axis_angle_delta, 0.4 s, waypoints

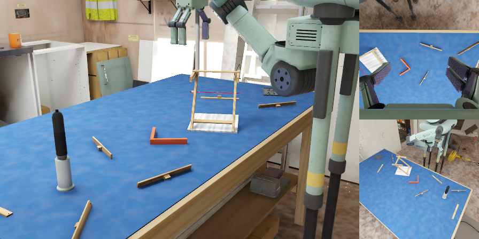R 445 220 387, 0 0 -100, 0 100 0, 120. Base. Camera -175 1136 529, 56 -77 -32, -81 -59 -1

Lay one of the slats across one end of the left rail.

position: 0.0 0.0 0.0
base: 0.9 2.8 0.0
